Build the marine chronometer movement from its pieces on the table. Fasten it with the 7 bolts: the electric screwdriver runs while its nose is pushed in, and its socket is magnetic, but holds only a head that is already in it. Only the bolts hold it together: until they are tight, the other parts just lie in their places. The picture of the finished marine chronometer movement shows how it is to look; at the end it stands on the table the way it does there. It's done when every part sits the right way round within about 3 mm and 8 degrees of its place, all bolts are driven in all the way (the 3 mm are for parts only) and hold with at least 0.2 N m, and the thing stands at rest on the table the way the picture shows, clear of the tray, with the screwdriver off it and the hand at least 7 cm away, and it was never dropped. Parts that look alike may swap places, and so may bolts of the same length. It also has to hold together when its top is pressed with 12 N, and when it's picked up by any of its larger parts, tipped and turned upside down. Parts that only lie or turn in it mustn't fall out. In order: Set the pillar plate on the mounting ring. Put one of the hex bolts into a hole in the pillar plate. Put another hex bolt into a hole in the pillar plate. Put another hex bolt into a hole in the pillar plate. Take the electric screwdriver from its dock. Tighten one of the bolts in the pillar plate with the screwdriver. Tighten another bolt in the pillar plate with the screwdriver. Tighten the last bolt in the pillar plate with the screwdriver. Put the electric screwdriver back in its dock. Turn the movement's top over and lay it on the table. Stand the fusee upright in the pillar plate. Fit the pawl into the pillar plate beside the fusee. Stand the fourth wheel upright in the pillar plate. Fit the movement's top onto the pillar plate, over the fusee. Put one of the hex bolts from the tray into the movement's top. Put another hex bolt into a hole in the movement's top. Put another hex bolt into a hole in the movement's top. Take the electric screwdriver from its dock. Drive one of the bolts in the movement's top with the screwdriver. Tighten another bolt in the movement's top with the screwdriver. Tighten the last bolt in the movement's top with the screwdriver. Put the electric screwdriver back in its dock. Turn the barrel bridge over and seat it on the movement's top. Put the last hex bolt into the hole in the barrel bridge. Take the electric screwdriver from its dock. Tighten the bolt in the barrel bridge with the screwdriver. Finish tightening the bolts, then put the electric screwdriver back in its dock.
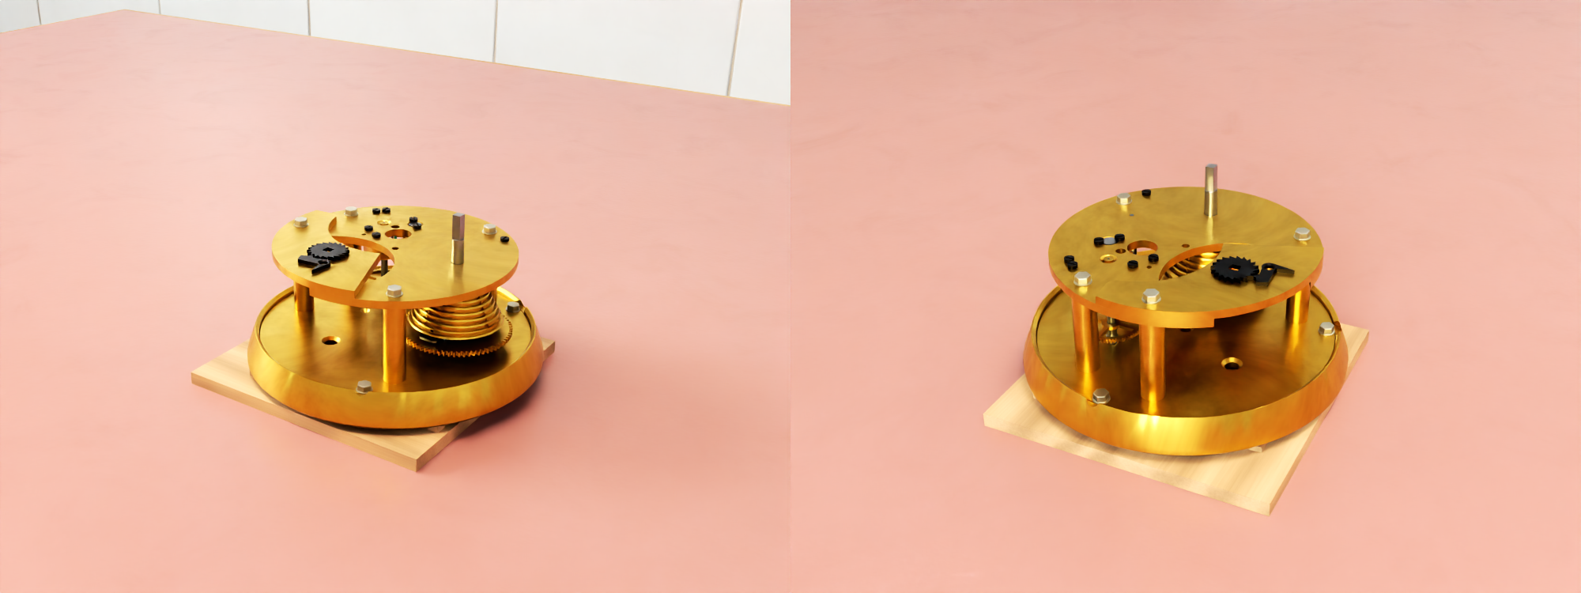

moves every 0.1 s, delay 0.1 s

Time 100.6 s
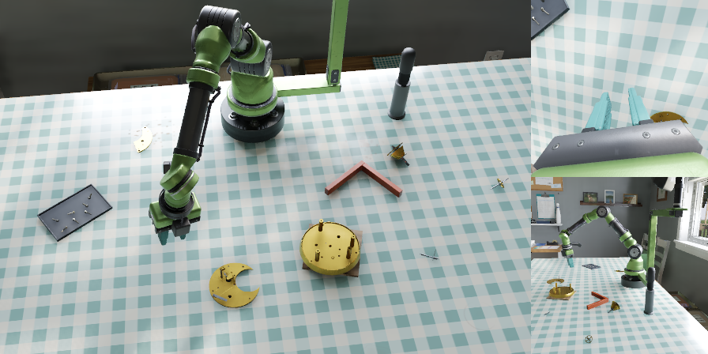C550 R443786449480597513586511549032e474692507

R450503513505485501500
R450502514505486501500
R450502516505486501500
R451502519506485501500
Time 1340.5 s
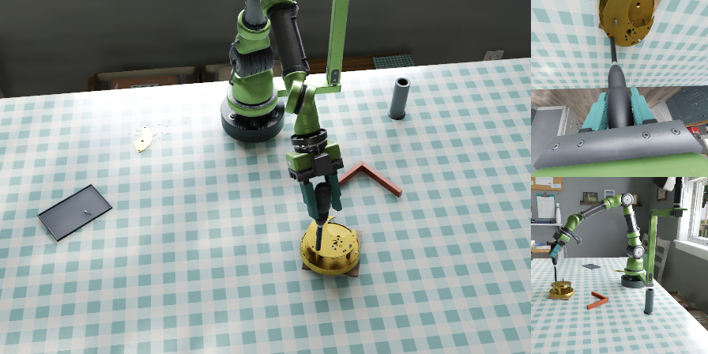C550 R529750438523582448592499539039e497674538

hold
hold
hold
hold
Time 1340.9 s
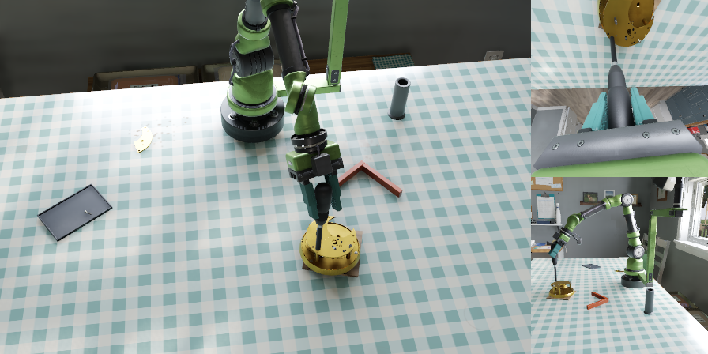C550 R529750438523582448592499539039e497674538

hold
hold
hold
hold
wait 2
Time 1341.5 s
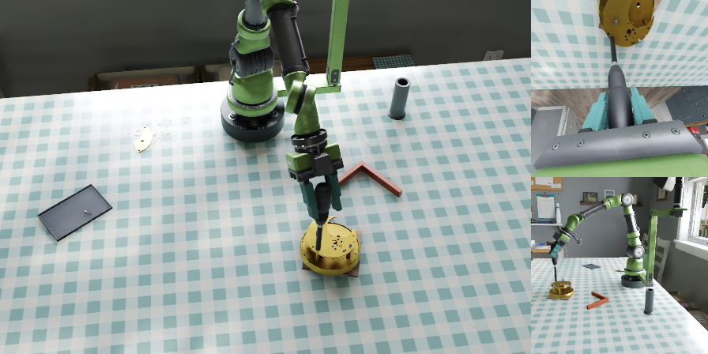C550 R529750438523582448592499539039e497674538

hold
R500501500
R500504500
R501507500
